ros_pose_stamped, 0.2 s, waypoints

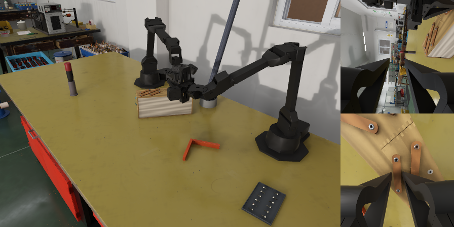R 220 -52 141, 3 4 -100, -90 -43 -4, 18. L 349 52 267, 2 -100 -2, -2 2 -100, 26. Camera 1002 781 664, -58 -64 -50, -74 67 1
right_pose: {position: {x: 0.2199, y: -0.0524, z: 0.1409}, orientation: {x: -0.845, y: 0.535, z: -0.002, w: 0.023}}
right_gripper: {position: 0.0178}
left_pose: {position: {x: 0.3488, y: 0.0524, z: 0.2668}, orientation: {x: 0.014, y: -0.714, z: 0.700, w: 0.000}}
left_gripper: {position: 0.0258}

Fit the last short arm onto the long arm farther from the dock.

right_pose: {position: {x: 0.2204, y: -0.0540, z: 0.1471}, orientation: {x: -0.844, y: 0.536, z: -0.002, w: 0.021}}
right_gripper: {position: 0.0180}
left_pose: {position: {x: 0.3488, y: 0.0524, z: 0.2668}, orientation: {x: 0.014, y: -0.714, z: 0.700, w: 0.001}}
